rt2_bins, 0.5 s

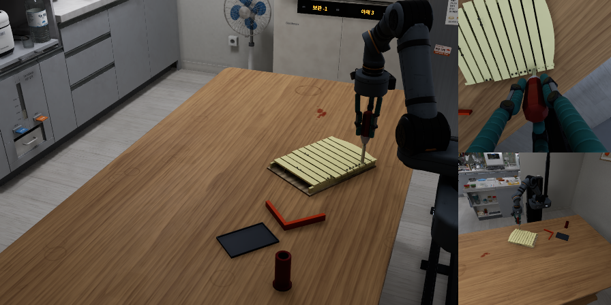R 392 -329 154, 0 -2 -100, -4 -100 2, 32. Base. Camera 192 1249 945, 34 -80 -49, -92 -39 -2

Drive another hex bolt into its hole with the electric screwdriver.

0 128 128 128 128 128 128 216 128 128 128
